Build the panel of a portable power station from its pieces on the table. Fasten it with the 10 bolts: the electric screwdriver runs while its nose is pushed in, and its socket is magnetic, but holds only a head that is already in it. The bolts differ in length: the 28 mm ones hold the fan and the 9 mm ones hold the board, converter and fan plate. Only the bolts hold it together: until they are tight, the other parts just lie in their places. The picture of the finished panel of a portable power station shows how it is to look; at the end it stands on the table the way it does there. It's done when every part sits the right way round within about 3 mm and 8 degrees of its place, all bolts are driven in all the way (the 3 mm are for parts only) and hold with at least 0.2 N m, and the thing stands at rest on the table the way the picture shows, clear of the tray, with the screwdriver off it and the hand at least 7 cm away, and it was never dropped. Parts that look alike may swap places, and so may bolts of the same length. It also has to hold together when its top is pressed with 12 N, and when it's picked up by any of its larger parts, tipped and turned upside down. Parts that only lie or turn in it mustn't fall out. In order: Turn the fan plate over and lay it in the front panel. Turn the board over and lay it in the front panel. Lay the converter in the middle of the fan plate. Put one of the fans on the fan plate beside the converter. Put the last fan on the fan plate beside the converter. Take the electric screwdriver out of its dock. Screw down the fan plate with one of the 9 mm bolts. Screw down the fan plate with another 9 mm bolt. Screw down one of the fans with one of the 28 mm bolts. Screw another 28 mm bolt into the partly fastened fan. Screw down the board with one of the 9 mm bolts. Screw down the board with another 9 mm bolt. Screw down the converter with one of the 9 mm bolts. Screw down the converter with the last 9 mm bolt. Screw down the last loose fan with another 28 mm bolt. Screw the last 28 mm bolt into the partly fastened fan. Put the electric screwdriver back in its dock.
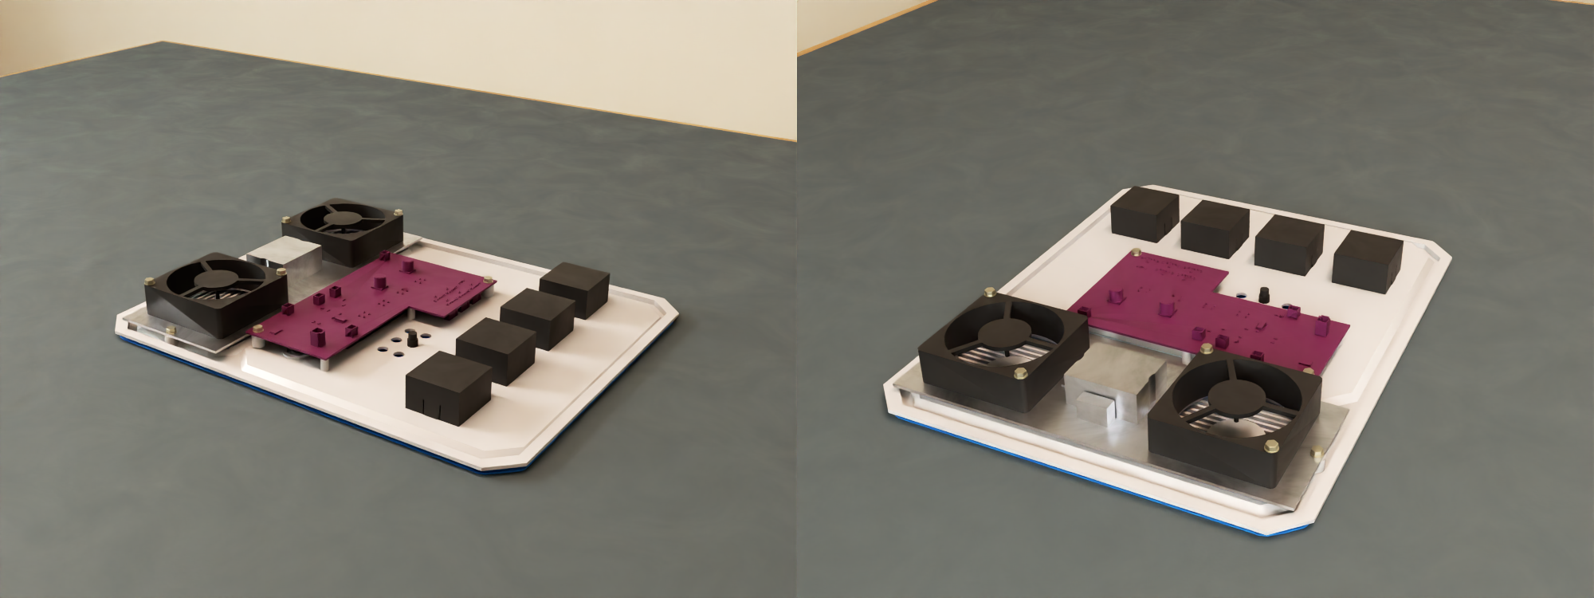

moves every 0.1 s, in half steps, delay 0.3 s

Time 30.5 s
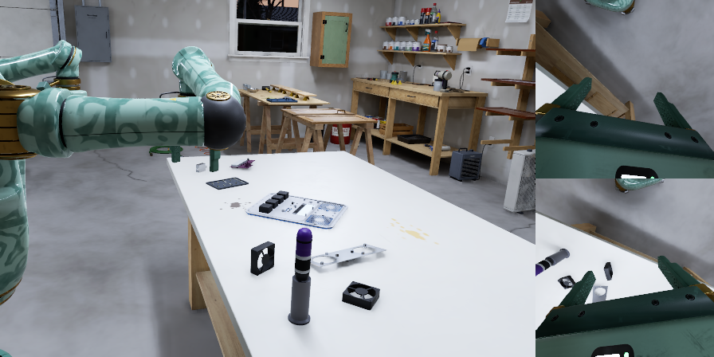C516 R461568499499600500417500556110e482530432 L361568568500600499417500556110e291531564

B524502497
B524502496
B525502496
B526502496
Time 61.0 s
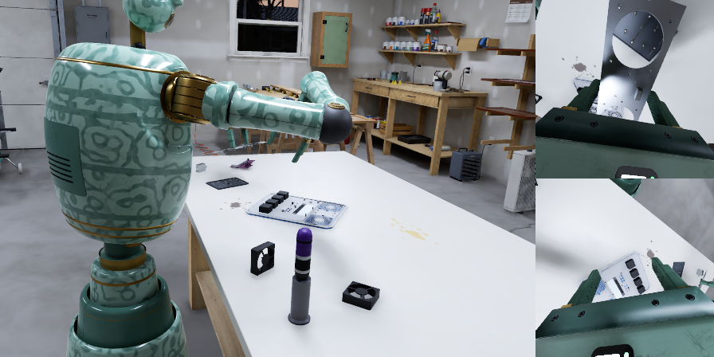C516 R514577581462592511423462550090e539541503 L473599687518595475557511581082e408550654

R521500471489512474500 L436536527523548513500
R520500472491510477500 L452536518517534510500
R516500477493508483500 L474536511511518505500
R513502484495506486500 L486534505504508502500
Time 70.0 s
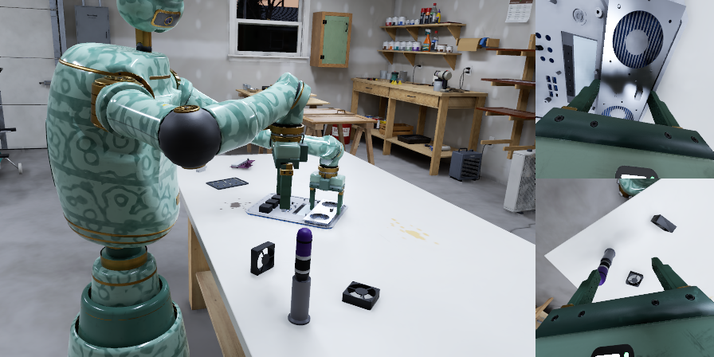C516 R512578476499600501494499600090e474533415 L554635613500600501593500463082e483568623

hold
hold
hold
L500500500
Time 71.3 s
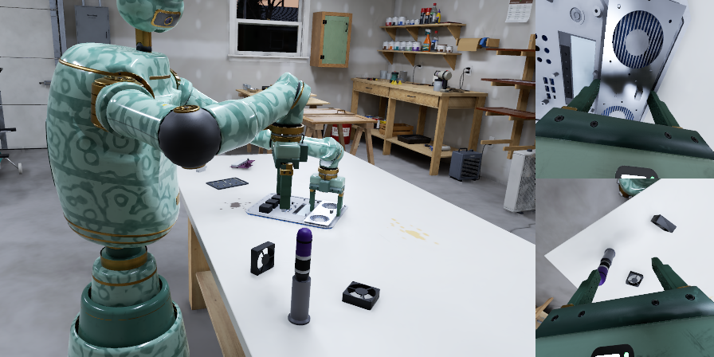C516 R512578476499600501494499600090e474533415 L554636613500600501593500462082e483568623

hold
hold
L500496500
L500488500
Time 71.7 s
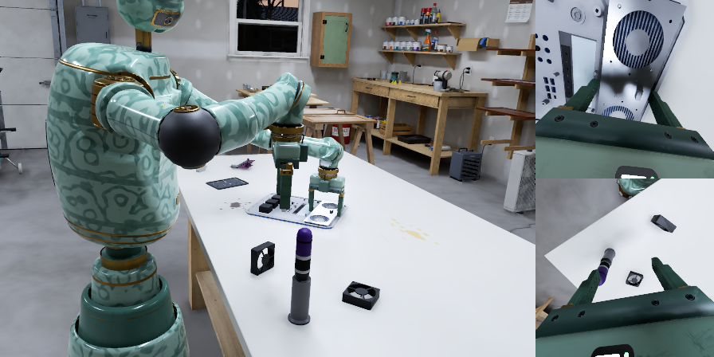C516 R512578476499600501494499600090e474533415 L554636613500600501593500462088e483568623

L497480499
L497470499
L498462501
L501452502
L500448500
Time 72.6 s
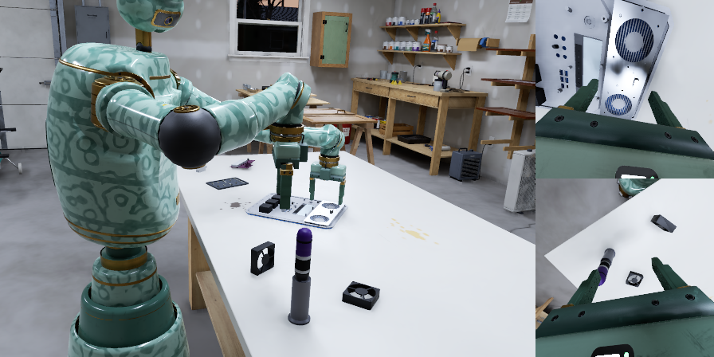C516 R512578476499600501494499600090e474533415 L554624613500600501593500463088e483565627

hold
hold
hold
hold
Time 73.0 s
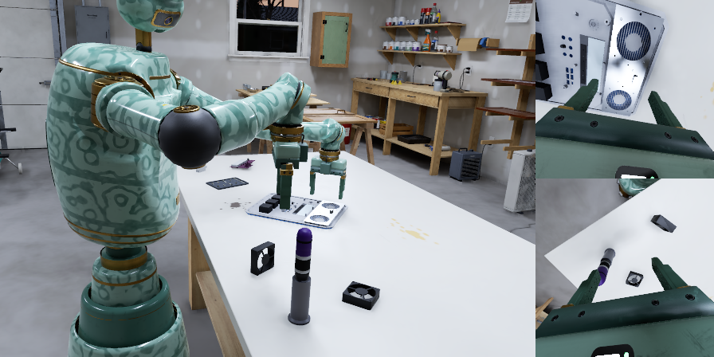C516 R512578476499600501494499600090e474533415 L554621613500600501593500463088e483564628

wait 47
L497498499
L490490500501500497500
L478482500502502492500
L461466500500502486500
L447452497500502483500
L437442497501502484500
L430440497501504487500
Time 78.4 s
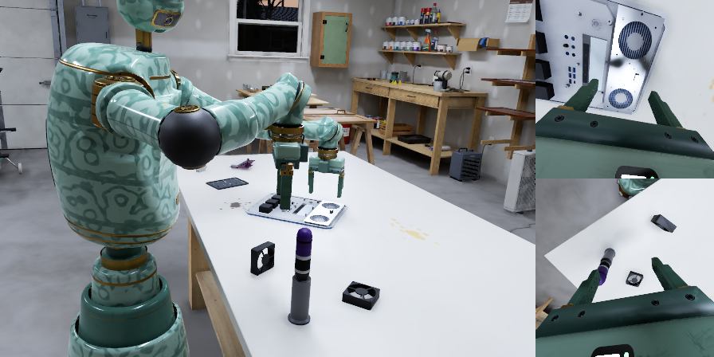C516 R513578476499600501494499600090e474533415 L552619613503600501592498462088e480565632

L426438498500504493500
L425440496499502498500
L425440496
L424440499498500508500
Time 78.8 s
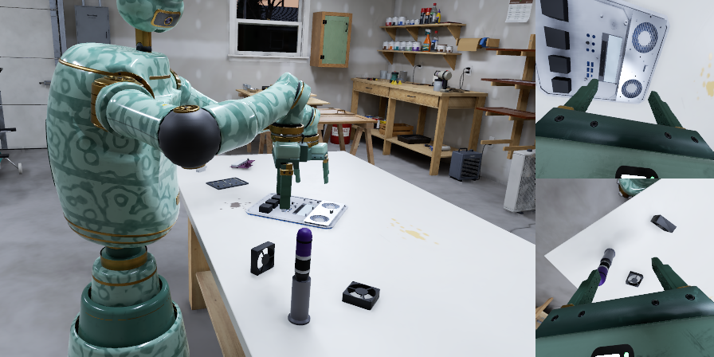C516 R512578476499600501494499600090e474533415 L539607612516599502591486460088e469565647

L422438500499500513500
L424438499499498516500
L427442496498496518500
L433446495499496520500
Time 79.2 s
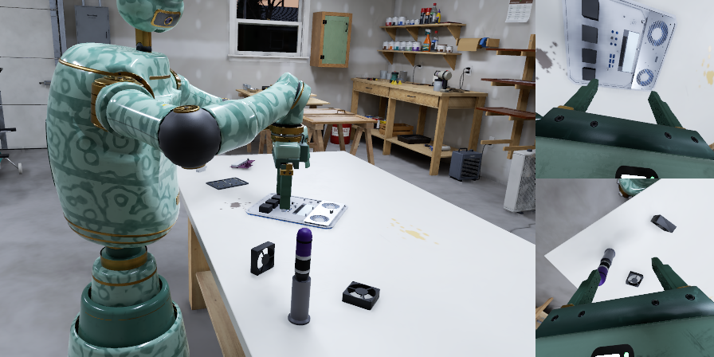C516 R512578476499600501494499600090e474533415 L523594612516599502590486459088e461557658

L448458495499496516500
L466472497498498511500
L484486499
hold
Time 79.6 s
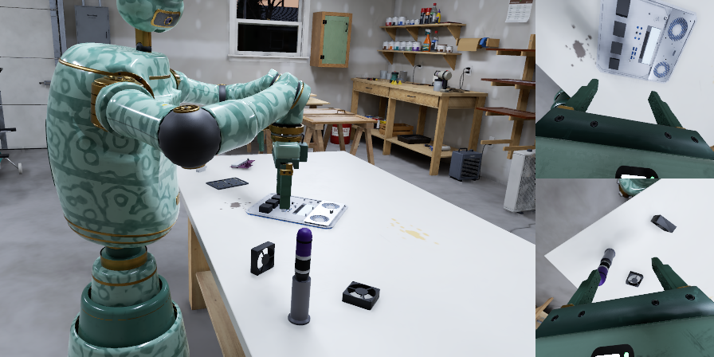C516 R512578476499600501494499600090e474533415 L507582611505600501592496461088e459545664

L500500500501500502500
hold
hold
hold
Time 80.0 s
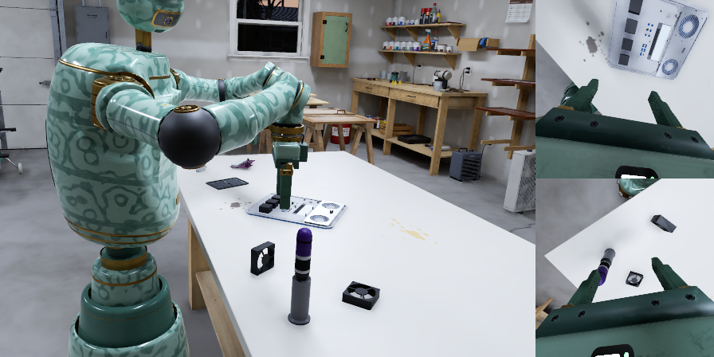C516 R512578476499600501494499600090e474533415 L503578611501600501592500462088e458542665

B500502501
B498508502
B497516503
B495523506
B494530508
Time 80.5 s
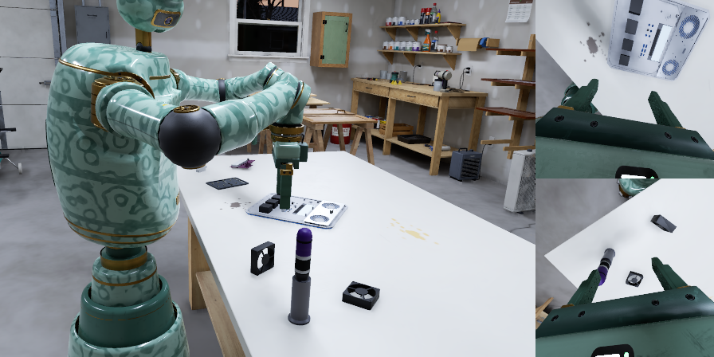C516 R512578476499600501493499600090e474533415 L503579611500600501592500462088e458542665

B493537509
B491543510
B490547512
L497498502 B490550513
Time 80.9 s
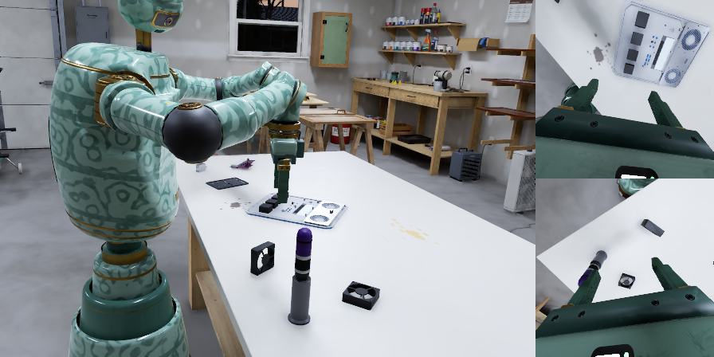C516 R511578485499600501492499600090e473533425 L500579620500600501593500463088e453542675

B489552513
B489553513
B489553513
B490551512
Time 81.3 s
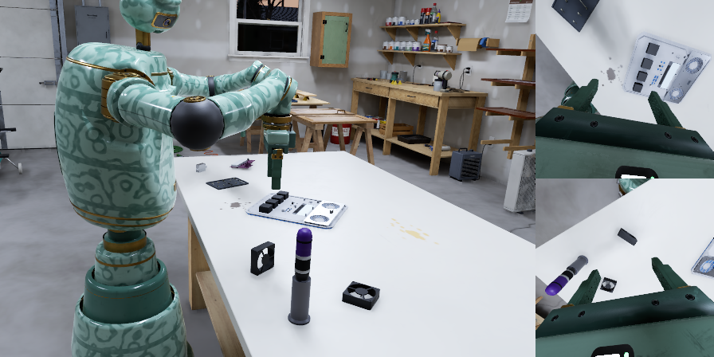C516 R507578510499600501488499599090e472533447 L490578645500600501594500467088e443542696

B490547512
B491543511
B492539510
B494532508
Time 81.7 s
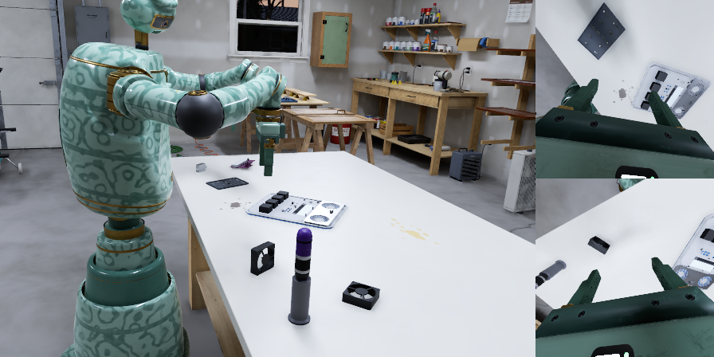C516 R501578537499600500485499599090e469533472 L480578670500600501596500470088e431542720

B495525506
B496518504
B498510502
B500505501
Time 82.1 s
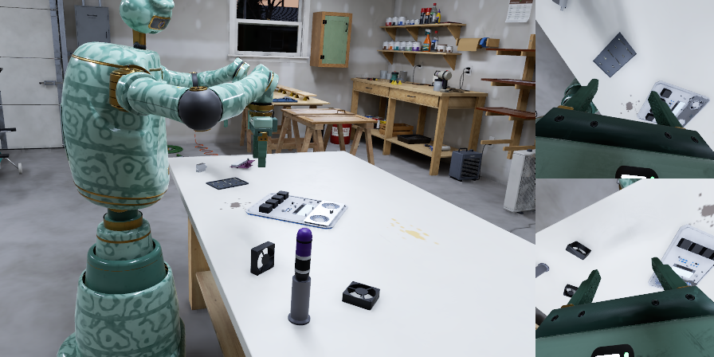C516 R497578556499600500482500598090e466533491 L471579689500600501596500473088e421542737

B500508502
B499515504
B498524507
B497533509
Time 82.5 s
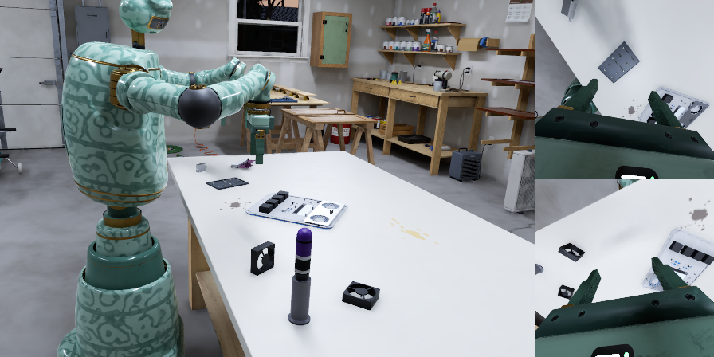C516 R495578562499600500481499598090e465533496 L469578694500600501597500474088e418542742

B497540510
B497545512
B497550513
B496554514
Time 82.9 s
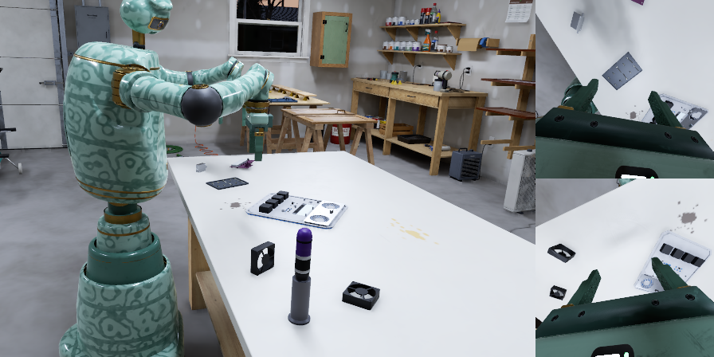C516 R493578574499600501479499598090e464533508 L464578706500600501597500476088e412542752

B495556514
B496556515
B496555515
B496553514
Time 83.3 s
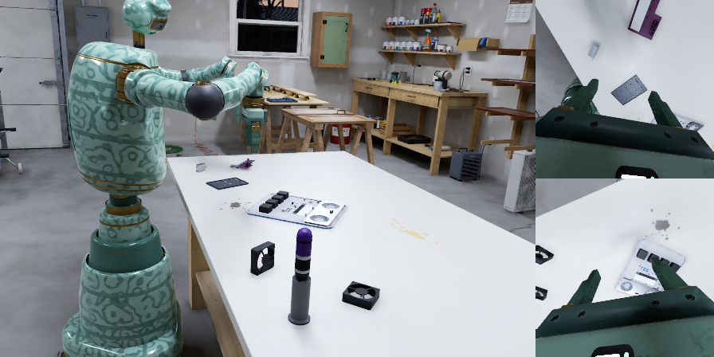C516 R489578599499600501475499597090e463533531 L455578729500600501598500480088e401542774

B496549512
B497544511
B498537510
B498530508
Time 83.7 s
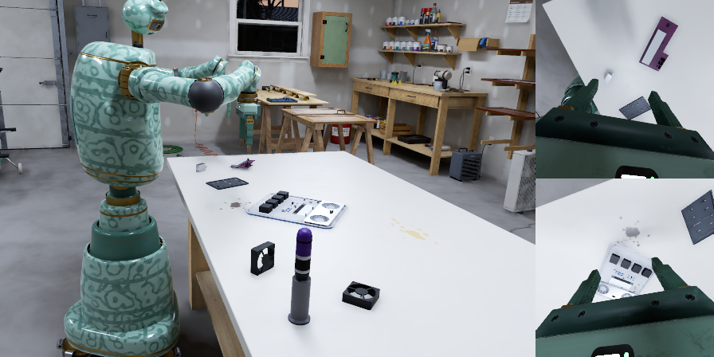C516 R483578626499600500471499596090e459533558 L443579755500600501599500484088e387542798

B498522506
B499513503
hold
hold
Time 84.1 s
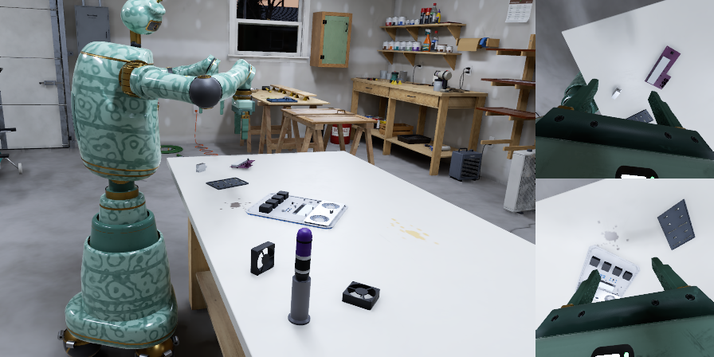C516 R478578645499600500468499595090e456533576 L434579773500600501599500487088e377542814

hold
hold
hold
hold
